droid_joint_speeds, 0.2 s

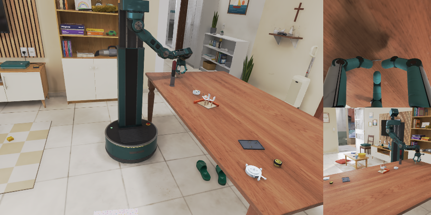R joints -100 44 54 40 -106 84, -76 490 44, 0 0 -100, 91 42 0, 24, tips 0 -20 137, 17 10 136, -18 10 137. Torso joints 617. Base. Camera 1743 -353 627, -84 32 -44, 31 95 8

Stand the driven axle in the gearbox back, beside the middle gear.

[0.00, 0.01, -0.02, 0.00, 0.01, -0.01, 0.84, 0.000, 0.000, 0.000, 0.000, 0.000, 0.000, 0.000, 0.000, 0.000, 0.000, 0.000, 0.000, 0.00]
